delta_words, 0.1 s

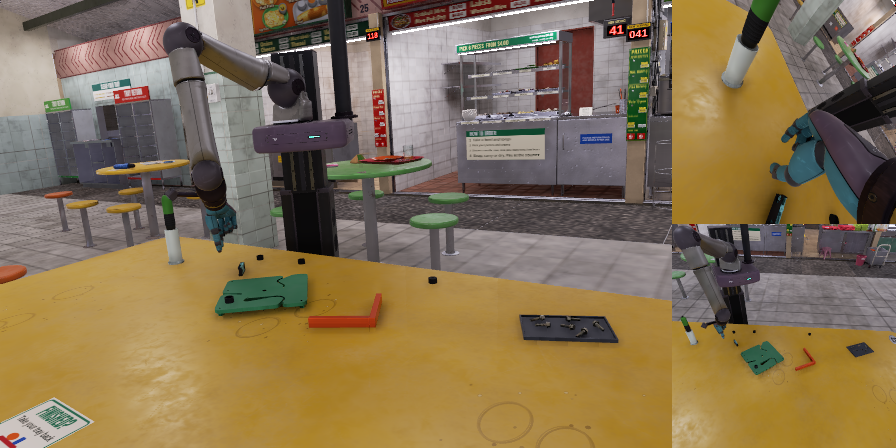R -354 353 1421, 4 100 0, -11 1 99, 23, tips 15 21 125, 15 73 126, 7 43 75, -10 40 66, -22 39 60. Base. Camera 421, -2 22 98, 100 8 0

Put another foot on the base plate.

R right 37 down 6 away 21 cw 5 tipleft 1 close 6t500504499i501493499m500500499r500500500l500500500
